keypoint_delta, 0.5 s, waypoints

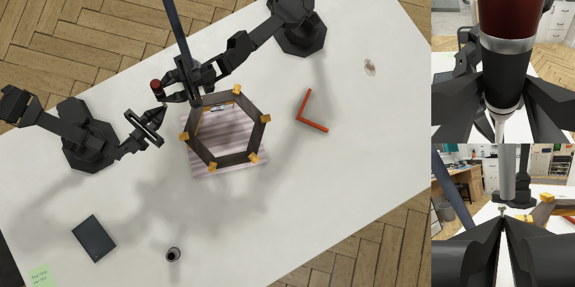R -157 1151 329, 66 14 73, 74 -3 -67, 2. L -152 1011 330, -89 31 -32, -34 0 94, 30. Camera 1414, 0 98 19, 100 0 0

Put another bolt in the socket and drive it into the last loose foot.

R500500500503500497497500503 L499506506502500496498500504
